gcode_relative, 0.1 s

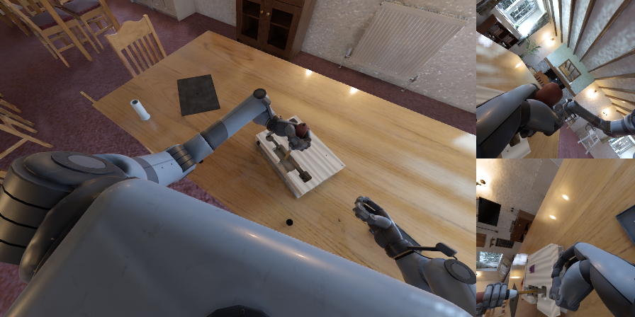R 359 -287 120, 35 94 1, 77 -29 -57, 0, tips 18 39 107, 24 50 109, 6 43 72, -13 41 64. L 420 -75 212, -91 -42 3, -42 91 -2, 0, tips 38 -58 105, 24 -36 71, 6 -35 71, -12 -31 65. Base. Head 21 62. Camera 110 23 648, 44 17 -88, 36 -93 0

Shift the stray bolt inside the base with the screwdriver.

T2 G91 G1 X-1.2 Y-0.2 Z0.2
